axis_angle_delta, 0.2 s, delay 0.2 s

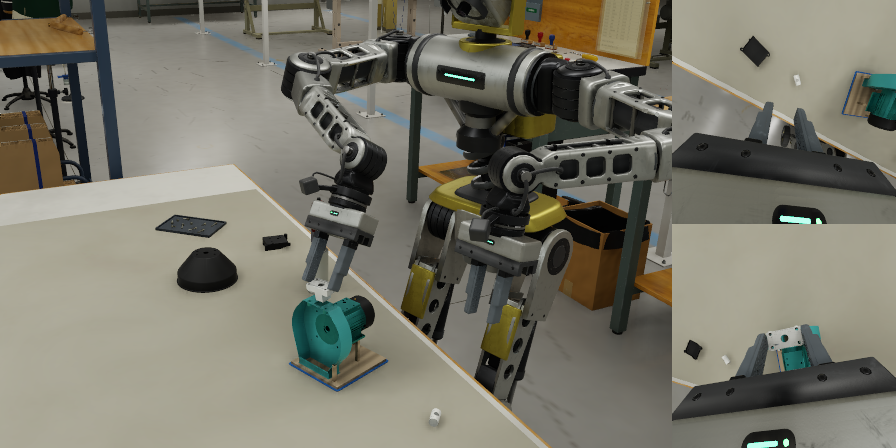R 551 94 177, 52 9 -85, 8 -99 -6, 47. L 464 349 193, 21 0 -98, 0 -100 0, 30. Base. Camera 1278 920 724, -62 -68 -38, -74 67 1

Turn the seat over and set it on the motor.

right position: 0.1 -0.1 -0.8; rotation: 0.03 1.00 0.04 1.8; gripper: 4.1
left position: 0.0 0.0 0.0
base: 0.0 0.0 0.0
